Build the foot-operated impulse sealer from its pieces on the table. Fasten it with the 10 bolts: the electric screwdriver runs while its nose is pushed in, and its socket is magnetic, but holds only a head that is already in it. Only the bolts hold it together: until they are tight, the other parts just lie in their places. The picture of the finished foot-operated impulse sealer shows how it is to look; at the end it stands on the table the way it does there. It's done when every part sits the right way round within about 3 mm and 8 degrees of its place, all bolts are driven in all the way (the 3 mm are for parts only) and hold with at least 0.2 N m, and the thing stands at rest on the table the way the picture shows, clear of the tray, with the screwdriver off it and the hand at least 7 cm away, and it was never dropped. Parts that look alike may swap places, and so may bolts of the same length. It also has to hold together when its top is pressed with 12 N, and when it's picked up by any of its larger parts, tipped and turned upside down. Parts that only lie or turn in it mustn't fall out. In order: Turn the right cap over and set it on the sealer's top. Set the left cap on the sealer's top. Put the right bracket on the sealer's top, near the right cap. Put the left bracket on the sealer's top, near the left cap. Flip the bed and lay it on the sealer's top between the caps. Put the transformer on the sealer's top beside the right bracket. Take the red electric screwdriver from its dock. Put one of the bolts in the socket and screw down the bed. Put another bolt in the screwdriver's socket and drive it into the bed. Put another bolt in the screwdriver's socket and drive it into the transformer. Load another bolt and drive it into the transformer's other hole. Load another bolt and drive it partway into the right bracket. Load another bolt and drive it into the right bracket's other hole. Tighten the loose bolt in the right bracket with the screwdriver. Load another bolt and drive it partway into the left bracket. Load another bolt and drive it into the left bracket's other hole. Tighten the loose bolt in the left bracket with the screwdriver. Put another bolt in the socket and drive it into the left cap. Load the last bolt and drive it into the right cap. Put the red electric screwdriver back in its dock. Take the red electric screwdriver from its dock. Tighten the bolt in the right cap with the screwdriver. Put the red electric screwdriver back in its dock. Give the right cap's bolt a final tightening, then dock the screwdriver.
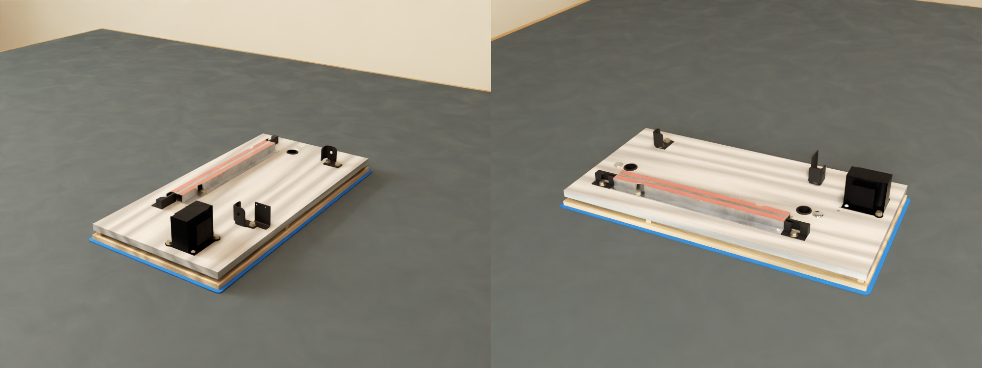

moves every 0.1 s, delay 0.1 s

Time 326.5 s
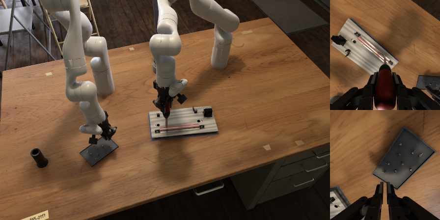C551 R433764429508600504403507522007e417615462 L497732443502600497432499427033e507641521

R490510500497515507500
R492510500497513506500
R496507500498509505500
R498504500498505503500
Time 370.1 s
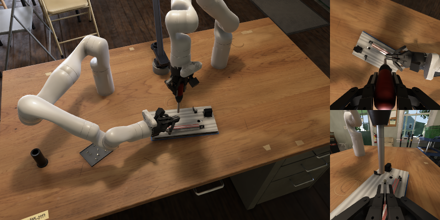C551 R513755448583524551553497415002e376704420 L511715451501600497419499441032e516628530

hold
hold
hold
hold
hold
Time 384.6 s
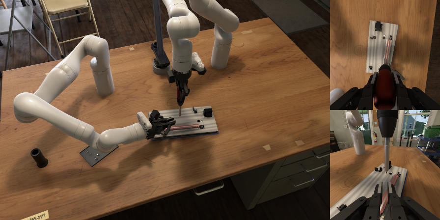C551 R507756444582526550553496415011e371702422 L514718447504600500523499403032e506639527

R468500485487497505500 L511502502500517500500
R468499487485495506500 L511505502500518500500
R468499488484494507500 L511508503500518500500
R468499489483494508500 L511508503500518500500
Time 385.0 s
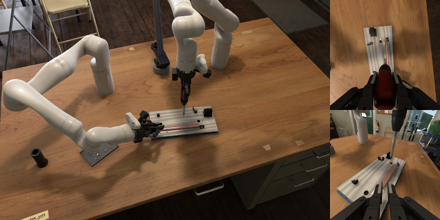C551 R493756437578540548557485419011e365689427 L518719449504600499499499400032e509635528

R468499490483494508500 L511509502499518500500e504495502
R466500490484493508500 L510509502499518500500
R466501491484492508500 L509509501500518500500
R466501492485492509500 L509509501500519500500
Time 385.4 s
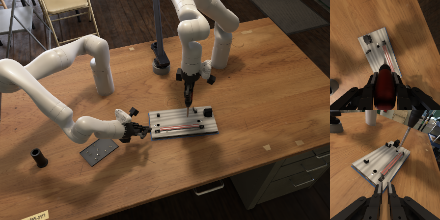C551 R479756433568559542566474430011e363672434 L522724450503600498472499404032e512633529

R466501492485492509500 L508510502500519500500
R466502491485492509500 L507511502500518500500
R466503492486491509500 L506510502500516500500
R467503492487490510500 L505509502500514500500
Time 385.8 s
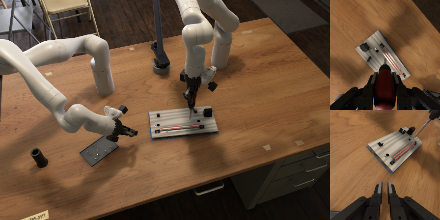C551 R464756430555576534577468445011e362658442 L525728452502600498446499416032e515630528

R466503492487490510500 L504506501499511500500e501499501
R467503493487490510500 L503504501500507500500
R467504493487490511500 L501501500500503500500
R467504492488489511500
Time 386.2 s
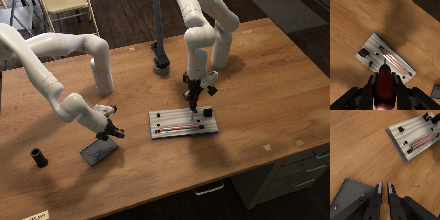C551 R450758427539589525588471463011e364647449 L527732453502600497433499426032e516629528

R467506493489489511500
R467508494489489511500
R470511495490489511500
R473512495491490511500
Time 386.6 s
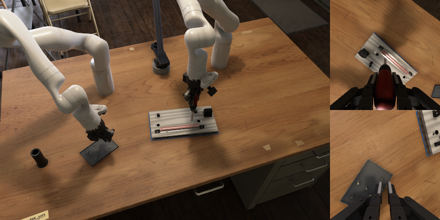C551 R435761424521597514597481482011e367639454 L527732453502600497432499426032e516629528

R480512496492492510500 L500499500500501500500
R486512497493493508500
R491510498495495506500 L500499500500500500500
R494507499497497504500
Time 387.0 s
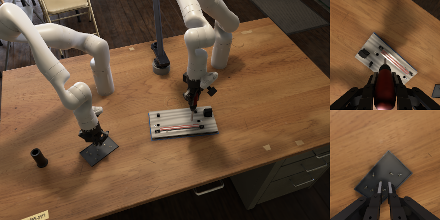C551 R426766423506600505600494496011e373634455 L527732453502600497432499427032e516629528

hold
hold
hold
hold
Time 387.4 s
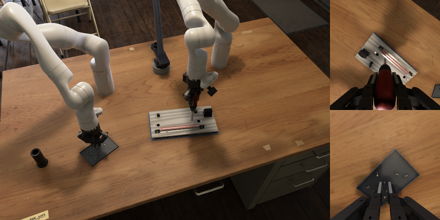C551 R424768422503600502600497499011e375633454 L527732453502600497432499427032e516629528

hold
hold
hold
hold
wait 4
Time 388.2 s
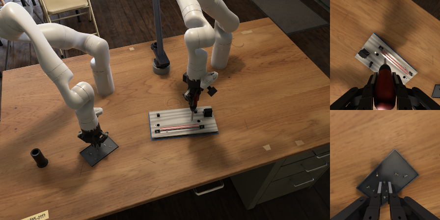C551 R424768422503600502600497499011e375633454 L527732453502600497432499427032e516629528

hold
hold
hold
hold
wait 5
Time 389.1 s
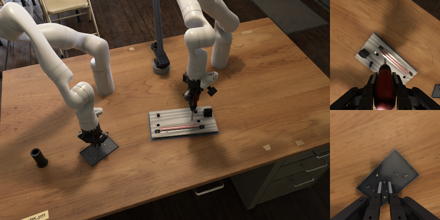C551 R424768422503600502600497499011e375633454 L527732453502600497432499427032e516629528

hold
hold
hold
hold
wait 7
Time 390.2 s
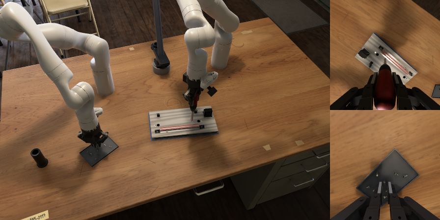C551 R424768422503600502600497499011e375633454 L527732453502600497432499427032e516629528

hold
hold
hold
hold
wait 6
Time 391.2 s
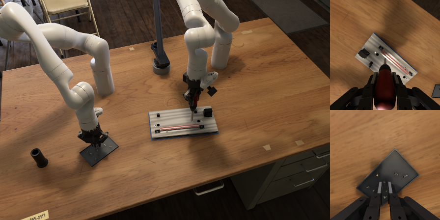C551 R424768422503600502600497499011e375633454 L527732453502600497432499427032e516629528

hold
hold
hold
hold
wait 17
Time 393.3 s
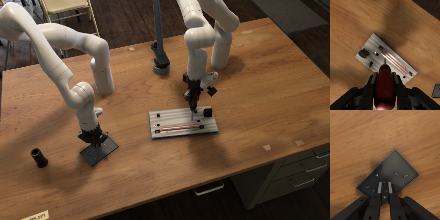C551 R424768422503600502600497499011e375633454 L527732453502600497432499427032e516629528

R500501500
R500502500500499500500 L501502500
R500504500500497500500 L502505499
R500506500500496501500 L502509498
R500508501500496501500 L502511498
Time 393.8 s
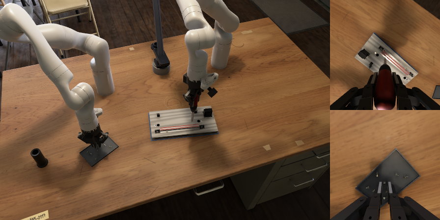C551 R424769422502600502600498502011e375634453 L527734452502600497432499427032e516630527

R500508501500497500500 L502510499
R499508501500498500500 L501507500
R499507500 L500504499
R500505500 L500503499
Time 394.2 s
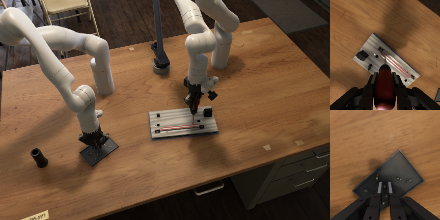C551 R424773423502600502600498506011e375636451 L528738452502600497432499427032e515631526

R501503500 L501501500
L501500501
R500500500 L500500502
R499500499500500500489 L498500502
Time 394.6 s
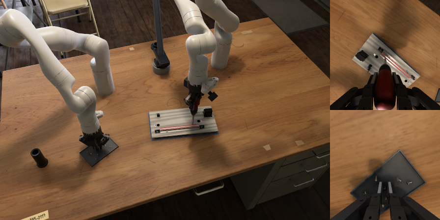C551 R424774423502600502600498506011e376637450 L528738452502600497432499427032e515631525

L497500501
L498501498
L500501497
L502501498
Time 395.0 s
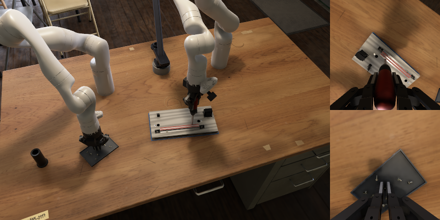C551 R424774423502600502600498506006e376637450 L527738452502600497432500427032e515631526

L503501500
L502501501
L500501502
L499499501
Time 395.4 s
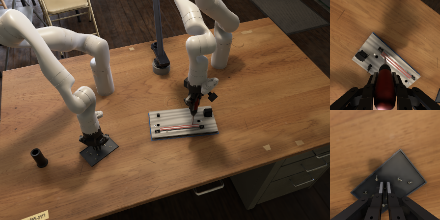C551 R424774423502600502600498506006e376637450 L528739452501600497432499427032e515631525

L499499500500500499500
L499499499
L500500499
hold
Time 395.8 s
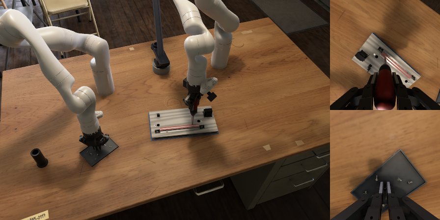C551 R424774423502600502600498506006e376637450 L528739452502600497432500427032e515632526

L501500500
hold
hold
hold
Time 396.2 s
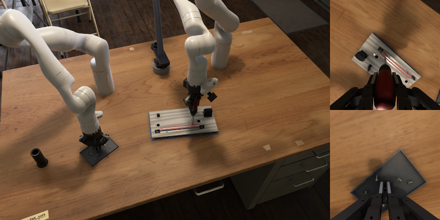C551 R424774423502600502600498506006e376637450 L528739452502600497432499427032e515632525

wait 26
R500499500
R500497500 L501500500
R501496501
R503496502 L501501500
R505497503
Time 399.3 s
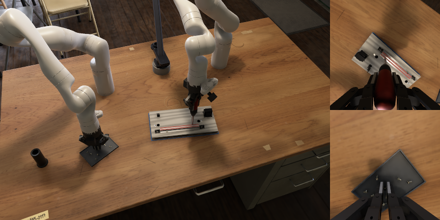C551 R424773423502600502600498506006e376636450 L528739452502600497432499427032e515632525

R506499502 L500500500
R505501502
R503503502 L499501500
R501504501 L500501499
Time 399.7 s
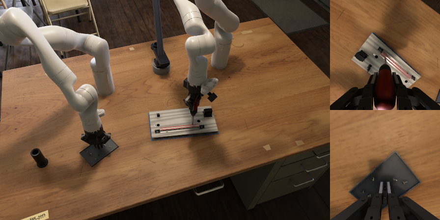C551 R426773424502600502600498506006e377635450 L528739452502600497432499427032e515632525

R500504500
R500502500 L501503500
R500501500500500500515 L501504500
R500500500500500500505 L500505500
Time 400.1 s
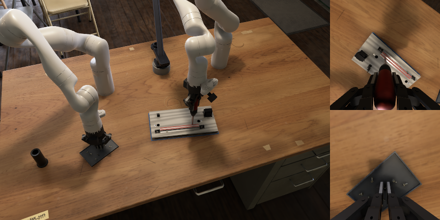C551 R427774424502600502600498506006e378636449 L528740452502600498432500427032e515632525

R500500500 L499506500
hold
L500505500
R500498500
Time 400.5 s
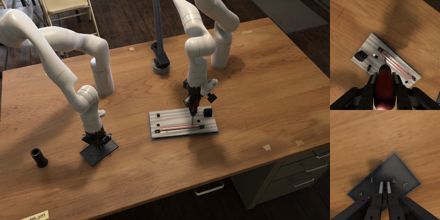C551 R427774424502600502600498506006e378636449 L528740452502600498432500427032e515632524

R500496499 L501505500
R500494497
R500494495
R500494493 L500505500
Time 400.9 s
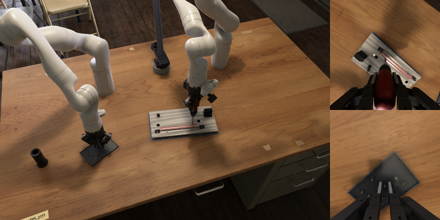C551 R427773423502600502600498506011e378636450 L528740452502600498432500427032e515632524

R500496492
R500498494500500500503
R500499496500500500503
R500499497500500500503
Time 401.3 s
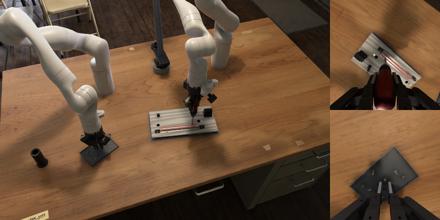C551 R427771421502600502600498506011e377636450 L528741452502600498432500427032e515632524

R500500498500500500494 L500505500
hold
hold
L500505501
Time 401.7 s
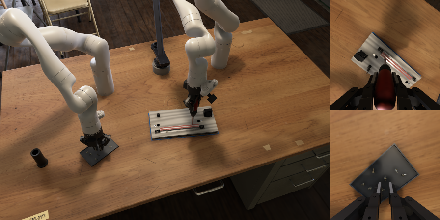C551 R427771420502600502600498506009e377636450 L528741452502600498432500427032e515632524

L501505501
hold
hold
L500505500
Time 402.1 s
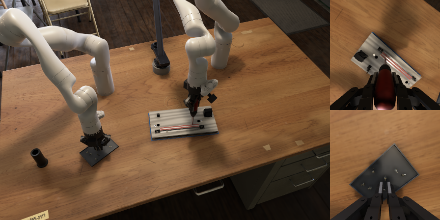C551 R427771420502600502600498506008e377636450 L528741452501600497432499427032e515632524

hold
hold
L500505501
hold
